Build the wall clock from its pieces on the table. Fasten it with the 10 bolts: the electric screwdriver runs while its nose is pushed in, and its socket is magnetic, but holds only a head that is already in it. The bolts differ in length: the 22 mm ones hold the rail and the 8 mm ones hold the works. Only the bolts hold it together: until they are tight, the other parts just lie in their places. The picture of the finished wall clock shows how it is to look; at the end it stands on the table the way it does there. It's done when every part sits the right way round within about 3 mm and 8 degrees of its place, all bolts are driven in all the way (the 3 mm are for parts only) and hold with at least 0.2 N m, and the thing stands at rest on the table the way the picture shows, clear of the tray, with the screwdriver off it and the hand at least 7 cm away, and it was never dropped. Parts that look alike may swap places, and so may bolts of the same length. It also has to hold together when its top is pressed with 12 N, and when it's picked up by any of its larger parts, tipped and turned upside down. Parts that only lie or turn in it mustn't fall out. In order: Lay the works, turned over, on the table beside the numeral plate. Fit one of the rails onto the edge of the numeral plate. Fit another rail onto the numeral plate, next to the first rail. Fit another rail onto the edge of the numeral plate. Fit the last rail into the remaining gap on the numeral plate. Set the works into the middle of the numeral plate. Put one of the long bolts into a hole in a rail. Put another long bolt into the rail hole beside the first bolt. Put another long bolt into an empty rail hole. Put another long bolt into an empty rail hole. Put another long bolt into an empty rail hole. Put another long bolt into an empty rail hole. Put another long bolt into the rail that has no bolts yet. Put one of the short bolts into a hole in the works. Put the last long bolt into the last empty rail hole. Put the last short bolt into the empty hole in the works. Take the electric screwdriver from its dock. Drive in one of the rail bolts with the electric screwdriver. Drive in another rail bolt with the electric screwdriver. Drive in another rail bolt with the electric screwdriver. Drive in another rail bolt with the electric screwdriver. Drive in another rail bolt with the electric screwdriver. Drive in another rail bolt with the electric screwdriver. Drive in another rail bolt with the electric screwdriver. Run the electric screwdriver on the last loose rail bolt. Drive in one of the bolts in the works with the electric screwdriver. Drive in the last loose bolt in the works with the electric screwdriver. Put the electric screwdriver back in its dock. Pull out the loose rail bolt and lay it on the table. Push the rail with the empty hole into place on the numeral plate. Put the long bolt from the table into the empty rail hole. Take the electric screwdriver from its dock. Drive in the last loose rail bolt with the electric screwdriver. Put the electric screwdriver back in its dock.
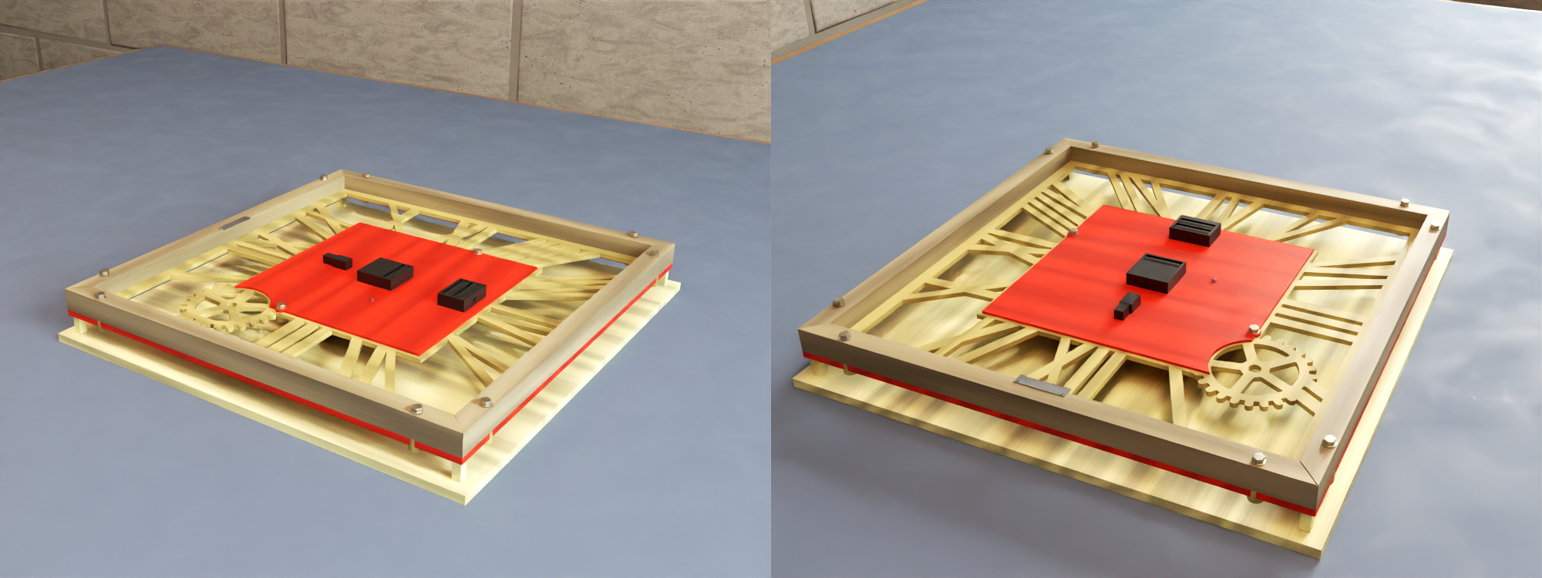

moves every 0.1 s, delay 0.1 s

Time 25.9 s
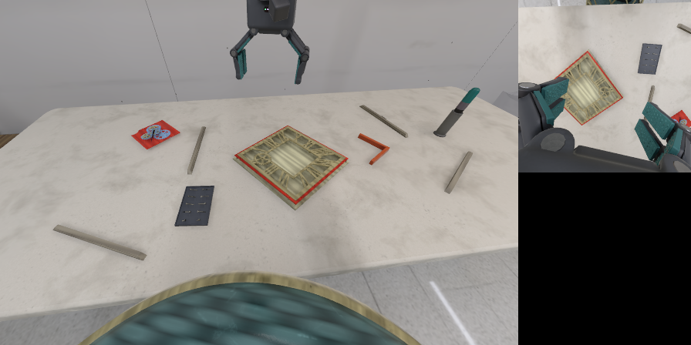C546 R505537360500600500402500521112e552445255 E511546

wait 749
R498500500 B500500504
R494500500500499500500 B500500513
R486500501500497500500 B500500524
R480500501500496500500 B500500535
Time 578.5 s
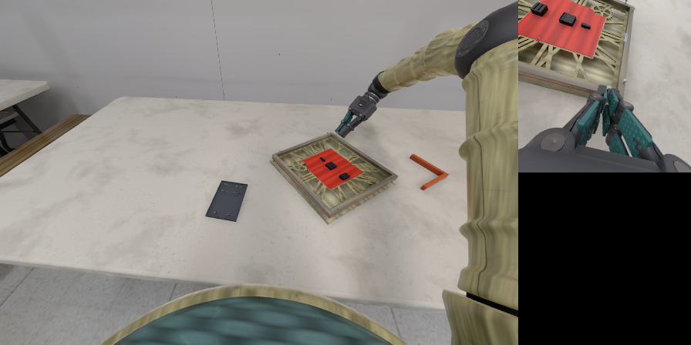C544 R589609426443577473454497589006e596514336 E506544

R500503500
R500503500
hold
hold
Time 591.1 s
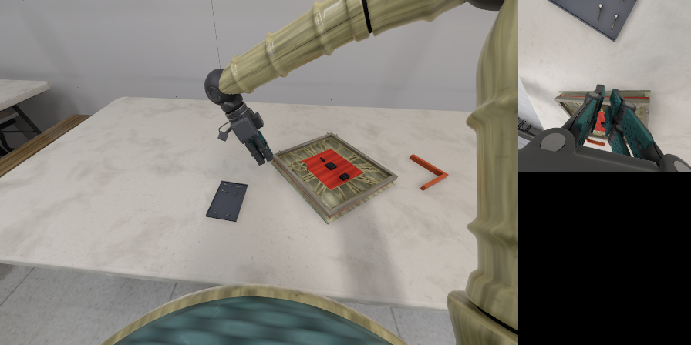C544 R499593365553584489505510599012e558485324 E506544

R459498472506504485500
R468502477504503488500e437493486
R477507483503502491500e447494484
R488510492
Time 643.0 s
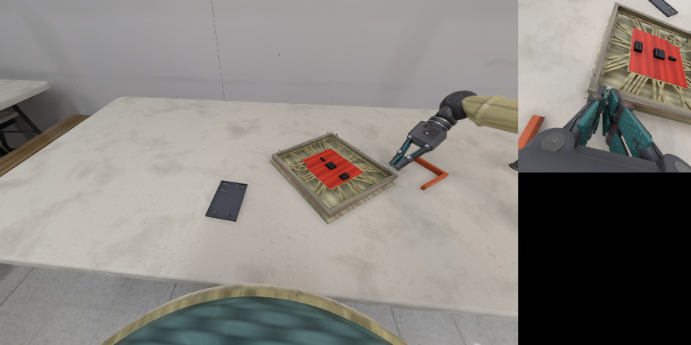C544 R619607372443577472454497589006e670538272 E506544

R499500499
R499501499
hold
hold
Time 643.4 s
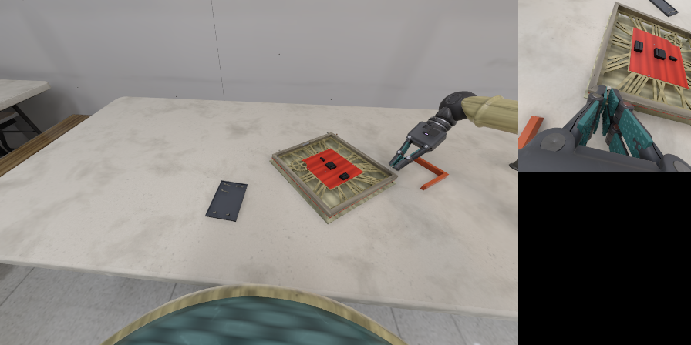C544 R619608372443577472454497589006e670538272 E506544

R499500500
R499501500
hold
R499499500
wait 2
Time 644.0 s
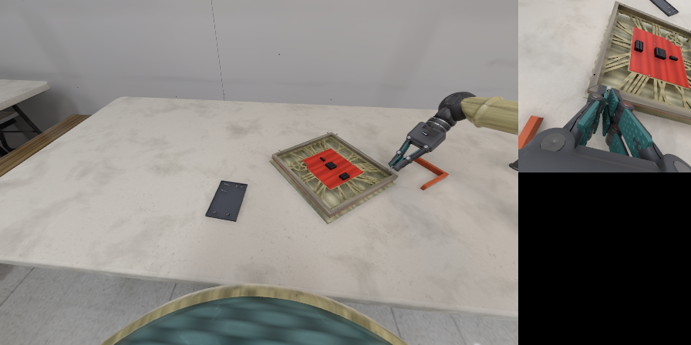C544 R619608372443577472454497589006e670538272 E506544

hold
hold
hold
hold
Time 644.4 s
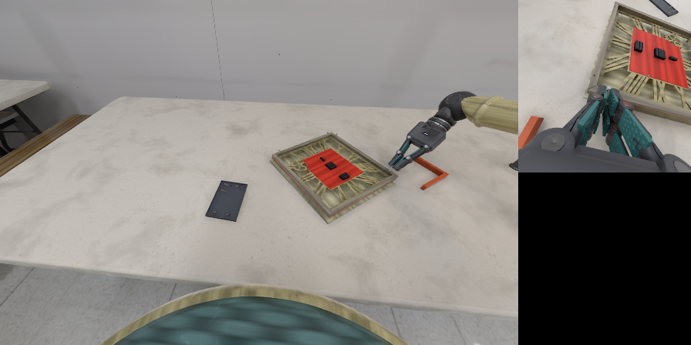C544 R619608372443577472454497589006e670538272 E506544

hold
hold
hold
hold
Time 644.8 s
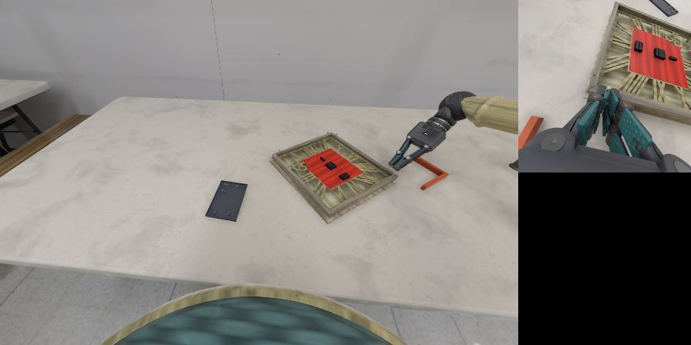C544 R619608372443577472454497589006e670538272 E506544

hold
hold
hold
hold
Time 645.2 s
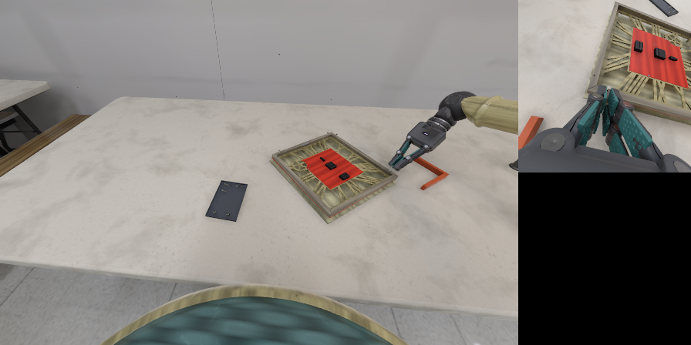C544 R619608372443577472454497589006e670538272 E506544

R499500500
R499501500
hold
R499501500
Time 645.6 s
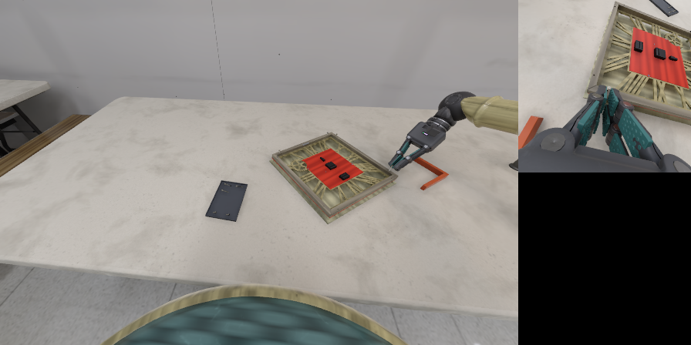C544 R619608372443577472454497589006e670538272 E506544

R499501500
R499502500
R500503500
R500503500
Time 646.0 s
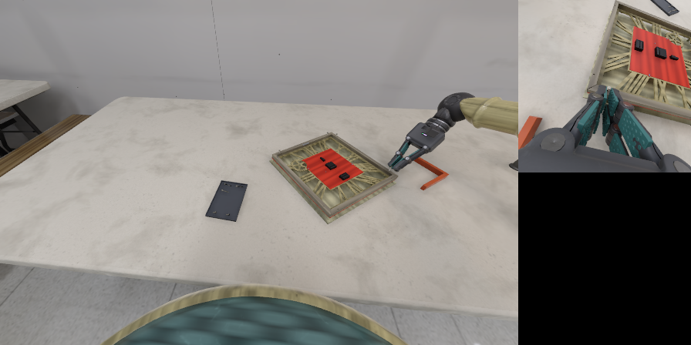C544 R619609372443577472454497589006e670538272 E506544

hold
R499501500
R499502499
hold
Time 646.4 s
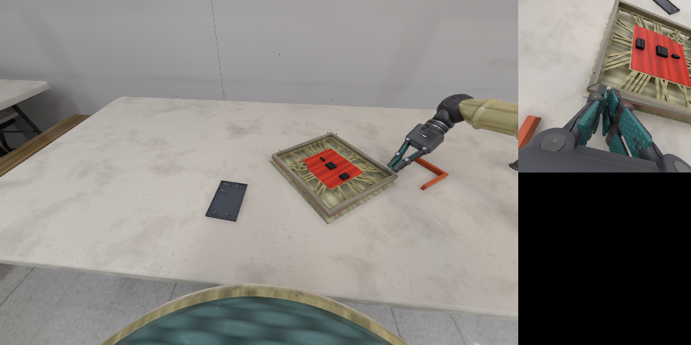C544 R619610372443577472454497589006e670538272 E506544

hold
hold
hold
hold
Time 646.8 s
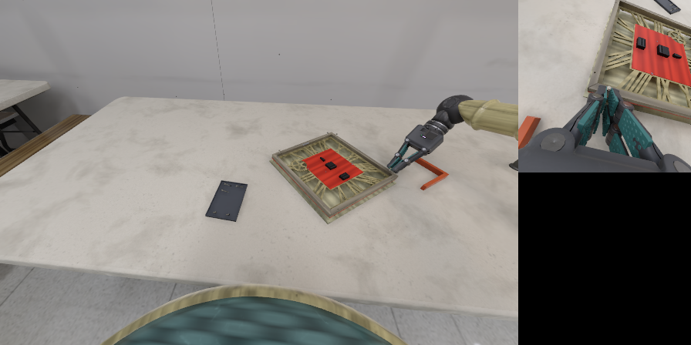C544 R619610372443577472454497589006e670538272 E506544

hold
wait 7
R500499500
hold
R500499499
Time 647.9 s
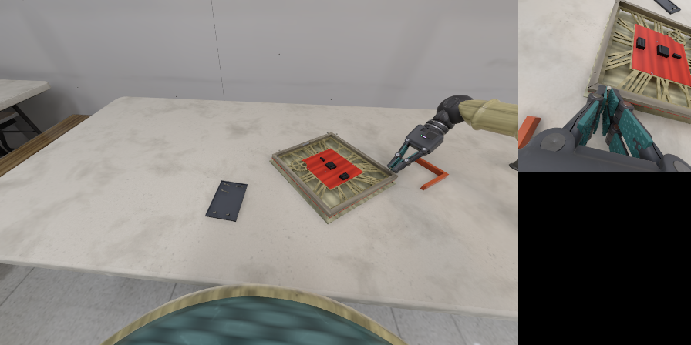C544 R619610372443577472454497589006e670538272 E506544

hold
hold
hold
hold
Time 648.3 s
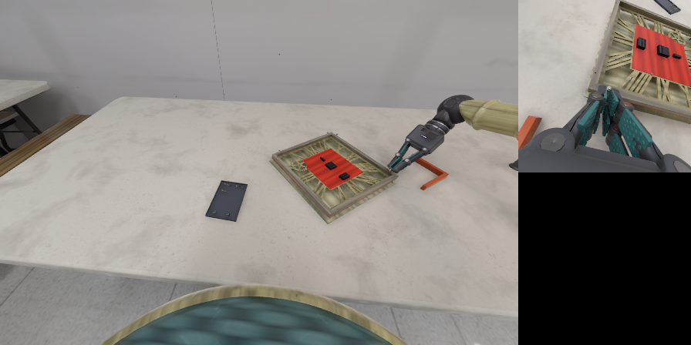C544 R619610372443577472454497589006e670538272 E506544

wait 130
R499500500500500500514
R499500500500500500506
R499499500
R500492500
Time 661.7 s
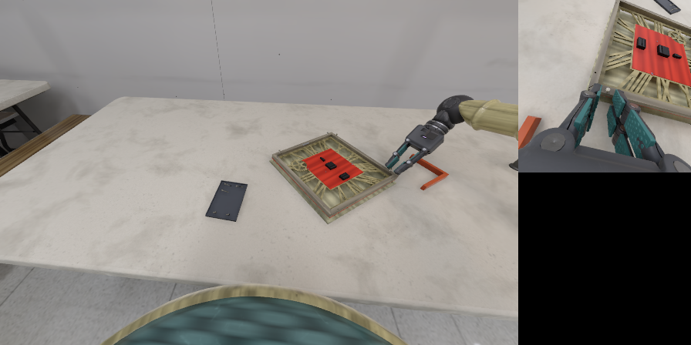C544 R619610372443577472454497589011e670538272 E506544

R500482500
R498470499501499500500
R495460499503497500500e499490494
R486466498507489500500
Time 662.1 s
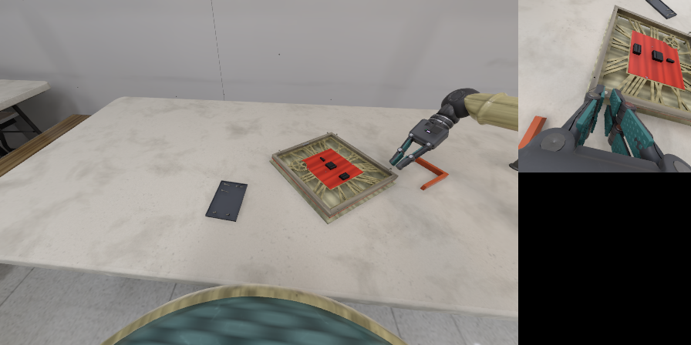C544 R619601372443577473453496588012e670535270 E506544

R476481497513480501500
R470494497516474501500
R469498497516472501500
R469499496515472501500e495498510
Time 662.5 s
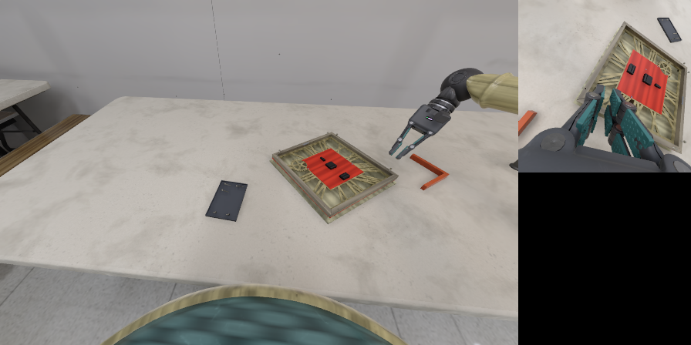C544 R609594371451583472429480567012e668531272 E506544

R468499496514472501500
R469499496514471501500
R470499498513471501500e493496514
R470499498511471501500
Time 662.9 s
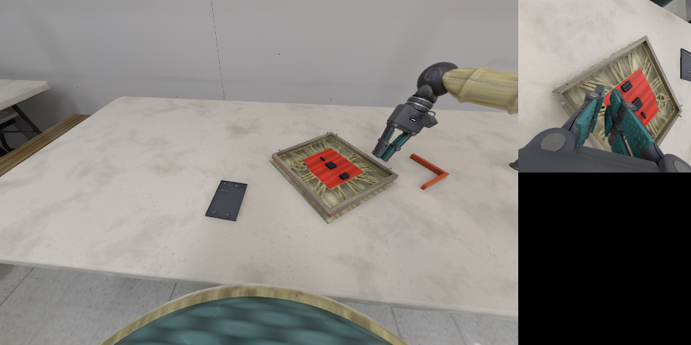C544 R595593369462588472408469526012e665530277 E506544

R469501497510470501500
R469500497510470501500
R470498496509469501500e489496518
R471499496507469501500
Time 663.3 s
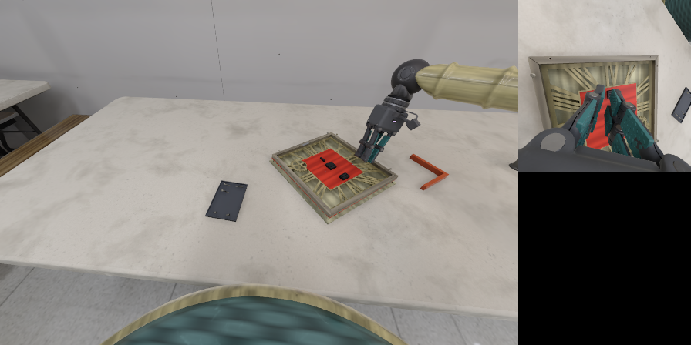C544 R582594369475592471408468478012e661527285 E506544

R470500496506469501500
R468499496506469501500e484495521
R467500496505469501500
R468501496503469501500
